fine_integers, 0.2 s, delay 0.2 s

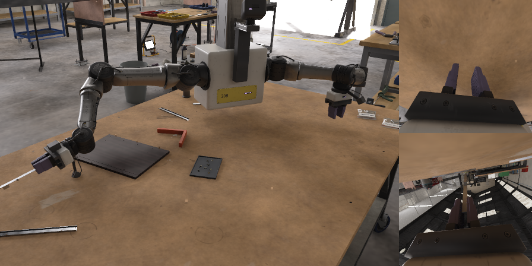R 359 -880 73, 31 -91 -26, 95 32 0, 10. L 430 290 126, 0 0 -100, 0 -100 0, 29. Base. Camera 1528 -790 705, -83 35 -43, 38 93 2
35888,-87961,7335,11176,15642,-8561,980,42970,29049,12566,-31370,-4,-1,2884,0,0,0

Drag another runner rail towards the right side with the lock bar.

33938,-83801,7236,11169,15660,-8550,0,42994,29030,12570,-31372,-3,-5,2884,-1,1,0
